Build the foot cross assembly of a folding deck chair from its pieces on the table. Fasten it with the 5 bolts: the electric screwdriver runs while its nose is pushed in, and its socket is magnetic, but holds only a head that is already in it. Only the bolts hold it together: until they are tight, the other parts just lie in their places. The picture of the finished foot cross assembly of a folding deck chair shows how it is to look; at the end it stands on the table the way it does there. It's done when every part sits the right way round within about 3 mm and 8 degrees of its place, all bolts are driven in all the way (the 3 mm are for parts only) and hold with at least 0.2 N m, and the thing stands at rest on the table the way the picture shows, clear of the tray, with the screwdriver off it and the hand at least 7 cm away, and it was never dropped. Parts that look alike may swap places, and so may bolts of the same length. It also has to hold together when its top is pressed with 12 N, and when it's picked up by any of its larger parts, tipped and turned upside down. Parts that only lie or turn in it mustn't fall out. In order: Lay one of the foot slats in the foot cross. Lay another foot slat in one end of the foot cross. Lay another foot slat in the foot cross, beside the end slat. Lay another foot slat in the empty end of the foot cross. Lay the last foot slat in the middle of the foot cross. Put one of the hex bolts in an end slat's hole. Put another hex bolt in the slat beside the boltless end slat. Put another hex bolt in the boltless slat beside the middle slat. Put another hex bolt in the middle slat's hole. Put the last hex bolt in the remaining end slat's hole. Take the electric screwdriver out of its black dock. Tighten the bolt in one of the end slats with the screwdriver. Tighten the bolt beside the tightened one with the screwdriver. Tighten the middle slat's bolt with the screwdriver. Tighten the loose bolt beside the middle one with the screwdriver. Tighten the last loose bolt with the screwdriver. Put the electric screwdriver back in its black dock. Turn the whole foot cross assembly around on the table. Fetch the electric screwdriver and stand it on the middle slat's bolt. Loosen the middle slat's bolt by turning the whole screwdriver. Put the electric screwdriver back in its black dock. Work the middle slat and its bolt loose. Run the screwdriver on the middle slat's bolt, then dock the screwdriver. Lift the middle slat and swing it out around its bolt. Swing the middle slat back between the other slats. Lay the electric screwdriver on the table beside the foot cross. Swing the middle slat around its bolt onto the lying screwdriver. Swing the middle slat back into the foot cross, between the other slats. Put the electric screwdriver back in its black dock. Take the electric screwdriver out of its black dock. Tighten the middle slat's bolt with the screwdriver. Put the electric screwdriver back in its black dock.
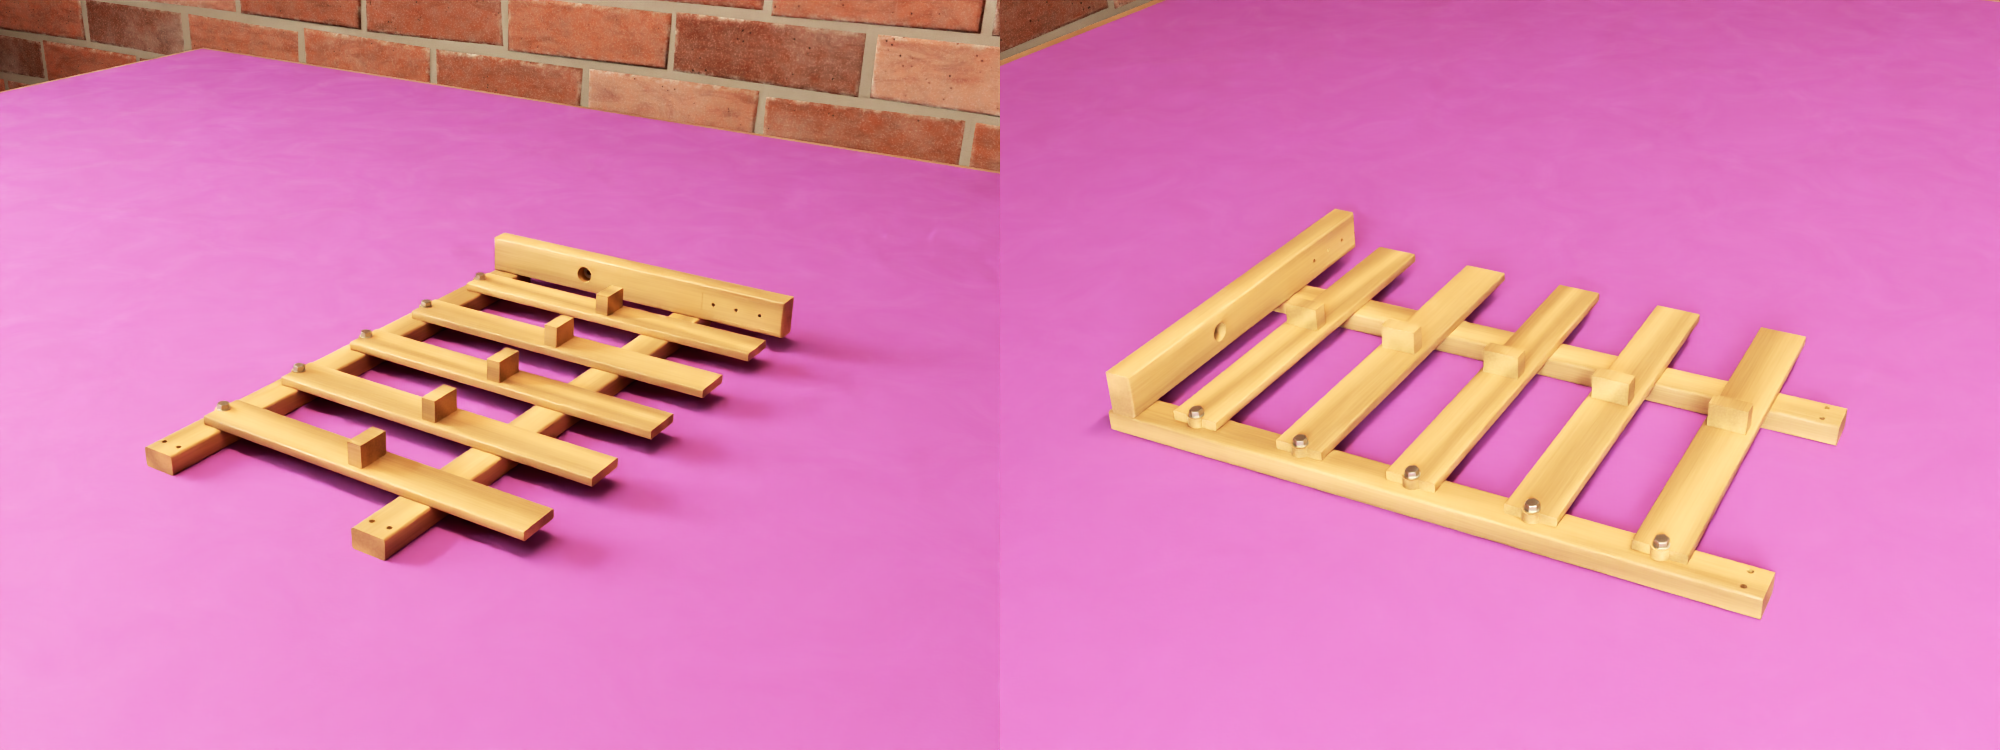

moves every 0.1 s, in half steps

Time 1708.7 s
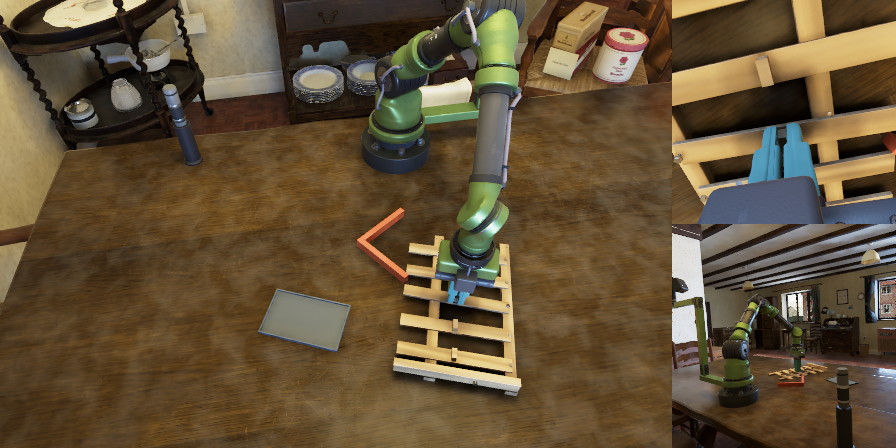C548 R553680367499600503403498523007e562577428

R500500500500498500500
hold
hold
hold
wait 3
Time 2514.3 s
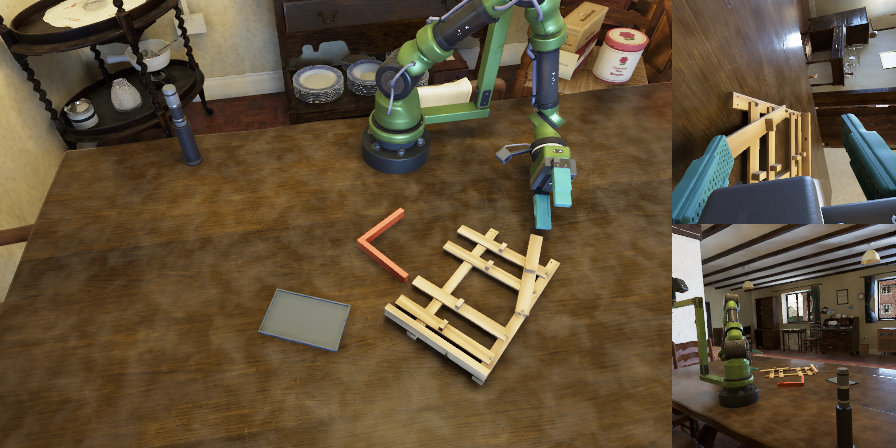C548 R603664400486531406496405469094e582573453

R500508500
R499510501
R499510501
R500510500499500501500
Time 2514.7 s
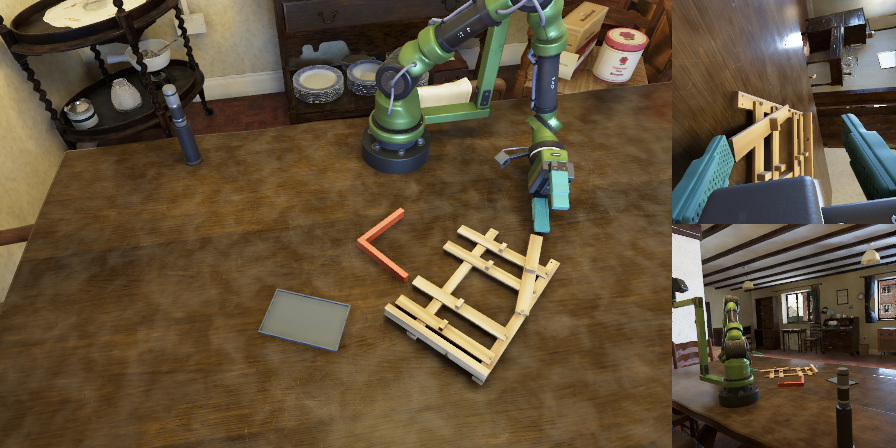C548 R602666400486530405496404471094e584575453

R500510500497500500500
R500510500497500500500
R500510500
R499510499
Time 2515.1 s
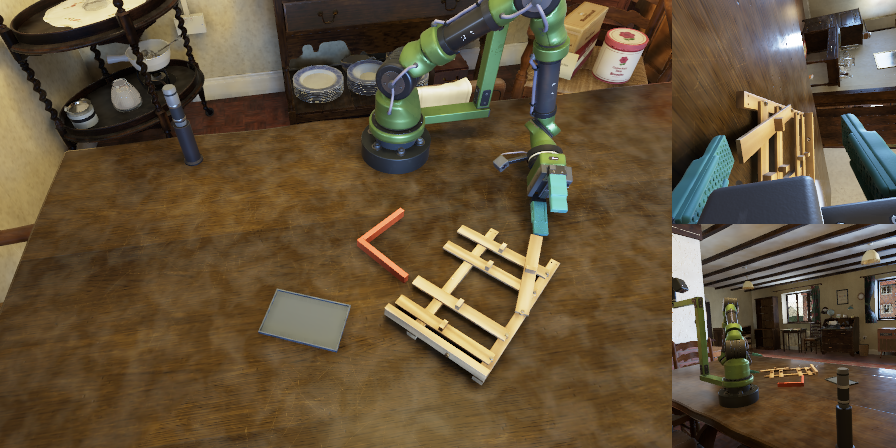C548 R603668400486528405496404472094e587578452

R499506493
R499502490
R499500490
R499500490
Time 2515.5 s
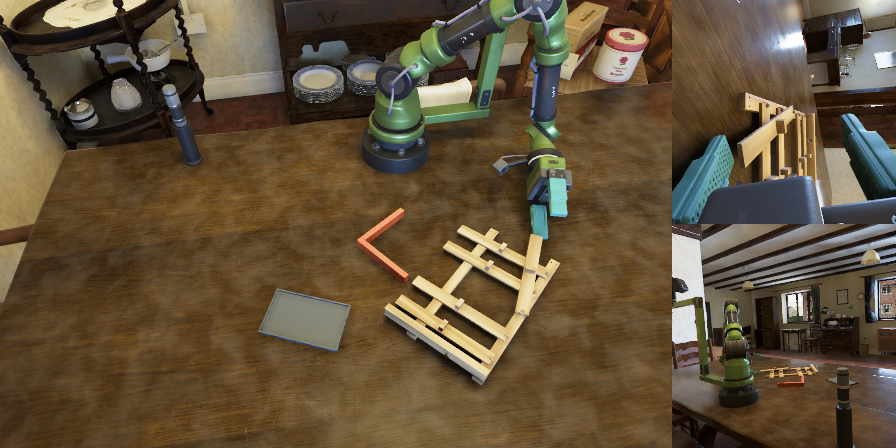C548 R602669398486528405496404472094e587579451

R499500490
R500500492
R500498494
hold
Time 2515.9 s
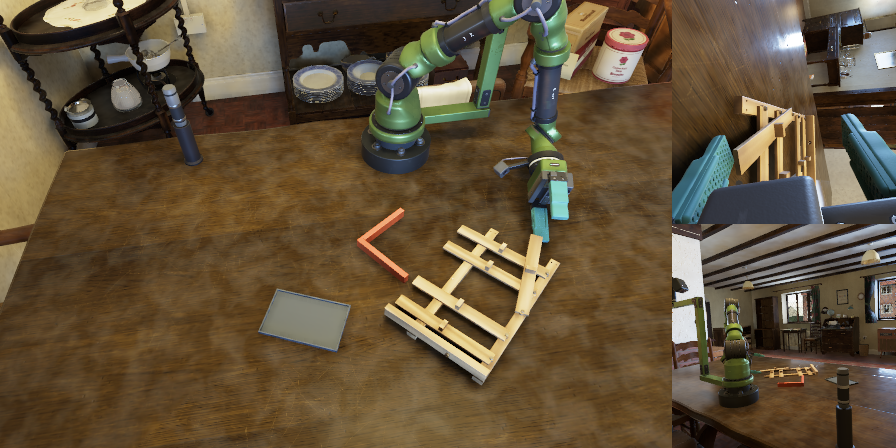C548 R602669396486528405496404472094e587578451

hold
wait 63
R499500499497500500500
R500500497496500501500
R500498497496500501500
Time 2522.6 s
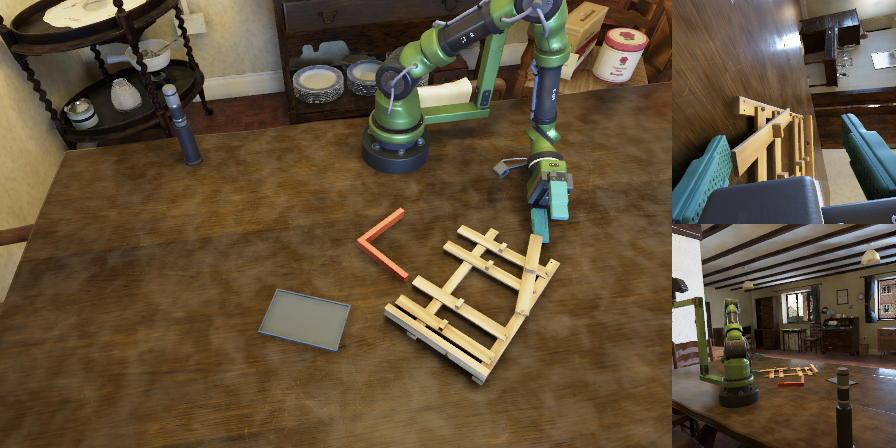C548 R602668396486527405496404474094e587579451

R499498496494500500500
R500498494493500501500
R500496494493500501500
R499496493493500501500e502508490
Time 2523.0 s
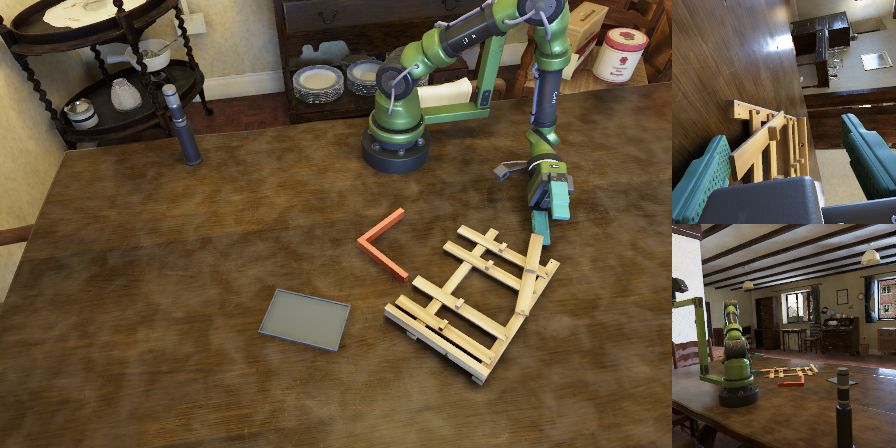C548 R602668395486522403497402479094e589581451

R499498493
R497498494496500501500e499506487
R499498496494500500500
R500498494494500500500
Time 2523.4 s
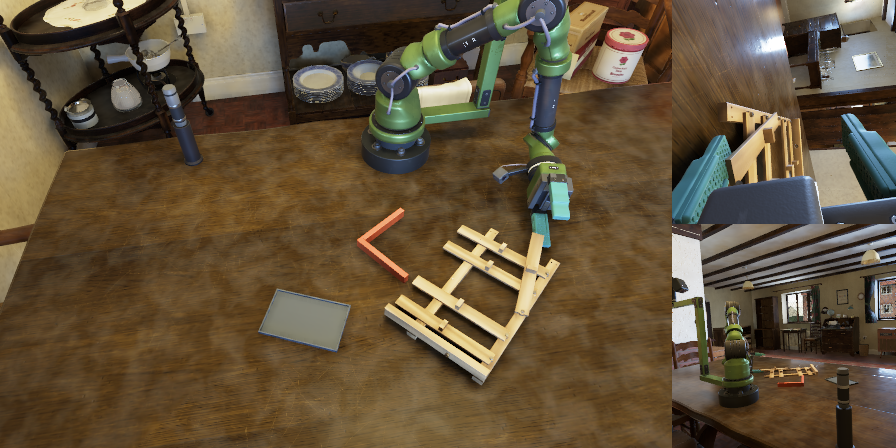C548 R602667394486518403497402483094e589582449

R499498493496500501500
R499498493496500501500
R500498494
R499500496497500500500
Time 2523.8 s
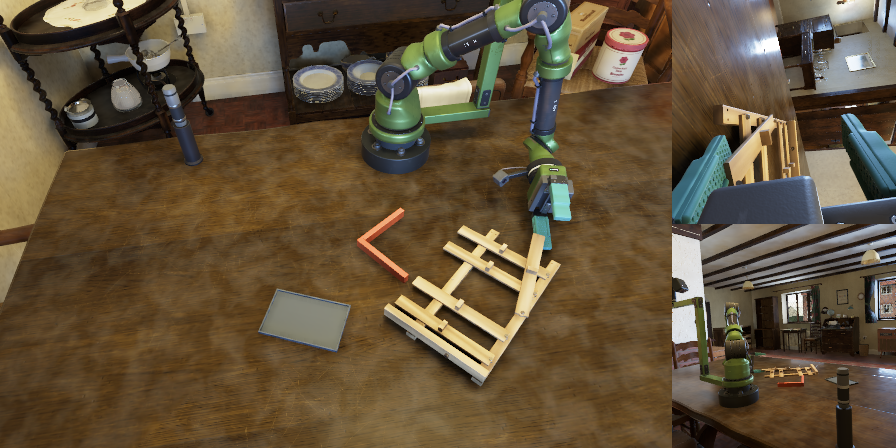C548 R602667392486515402498401485094e590583449

hold
hold
hold
hold
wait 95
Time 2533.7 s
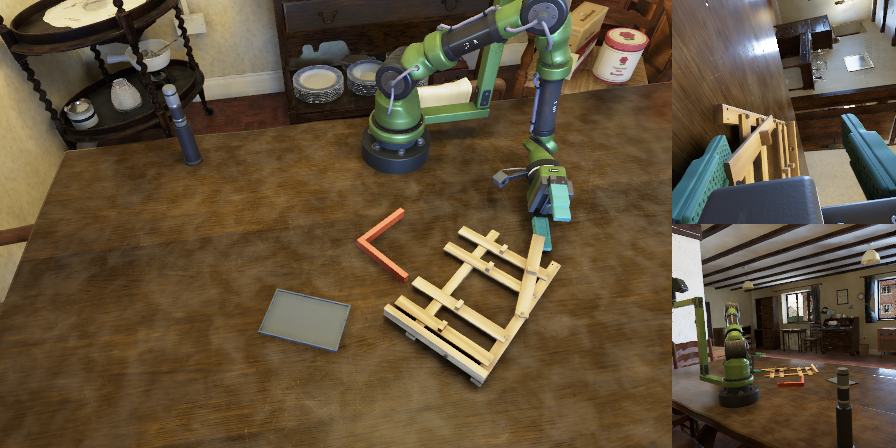C548 R601667392486514402498401486094e590584449

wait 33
R500500500499500499500
R499500501499500496500
R497500503499502493500
R497500503500502492500
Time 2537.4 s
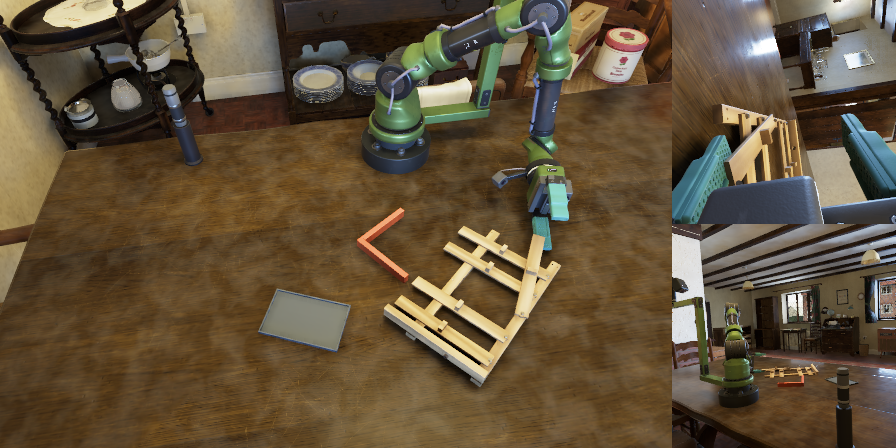C548 R601667392485514402494401487094e590584449

R496500501499502490500
R494500503498502489500
R493500501498502486500
R494500500498502486500
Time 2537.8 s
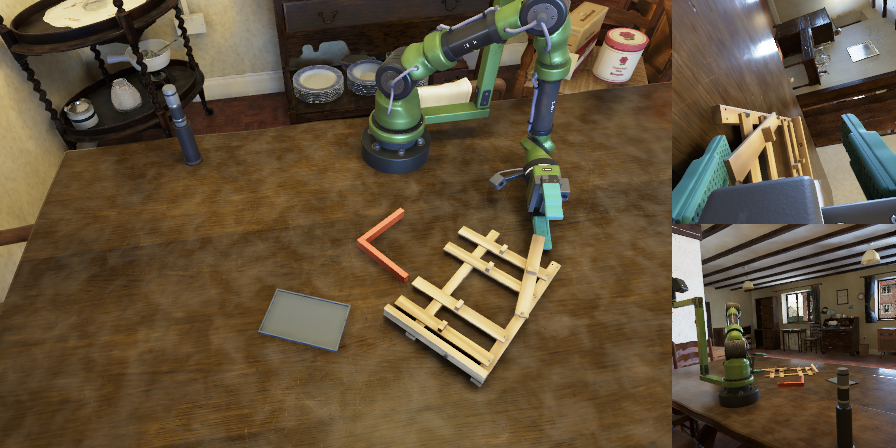C548 R600667393485514402484402489094e590584448

R494500500498502486500
R494502503498502486500
R494502503498502486500
R493502501498502486500
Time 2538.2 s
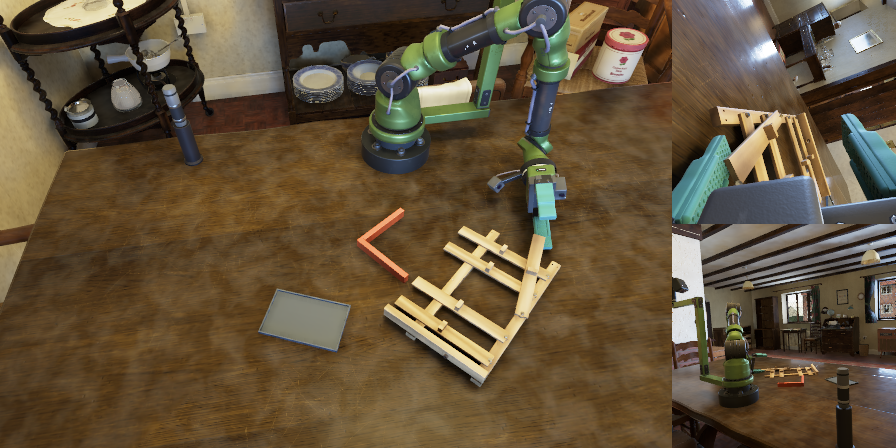C548 R599667393485514402473404491094e589584447

R493502501499502484500
R496504501498502486500
R497502497497500491500
R499500496499500496500
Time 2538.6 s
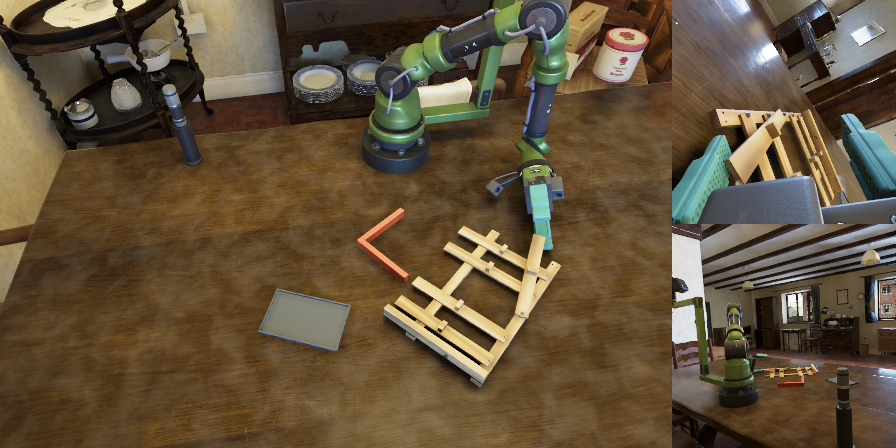C548 R598668393486514402465407492094e589584446

R497500494
R500500494
R500500494
R500500494
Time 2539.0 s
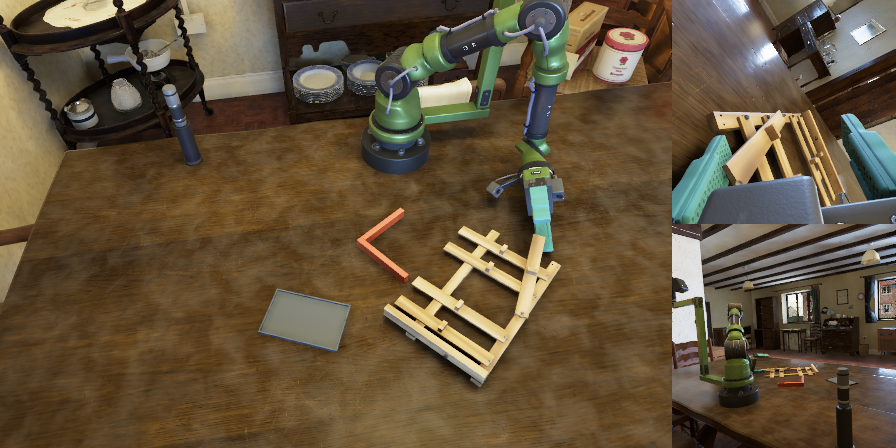C548 R597668392485514402465407492094e589584446

R500500494500500503500
R502498496500500506500
R504498496500498508500
R504498496501498513500
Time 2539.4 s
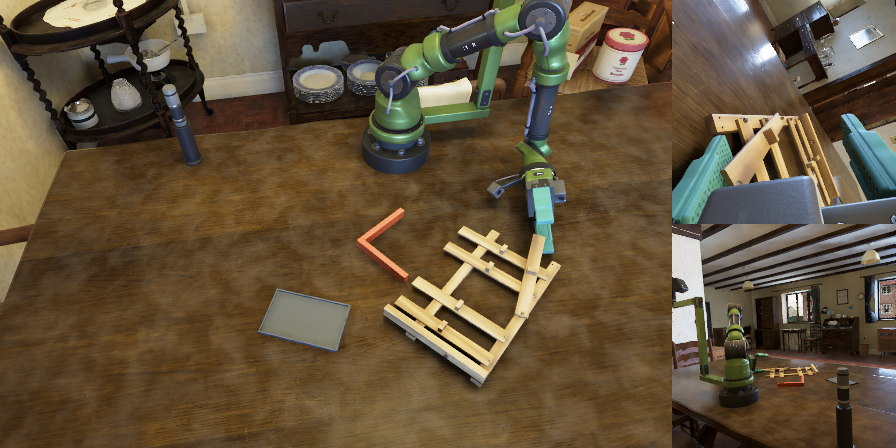C548 R598667391486513402470405492094e589584446

R504498496502498514500
R504498496502498514500
R504498499501498513500
R504498499501498513500
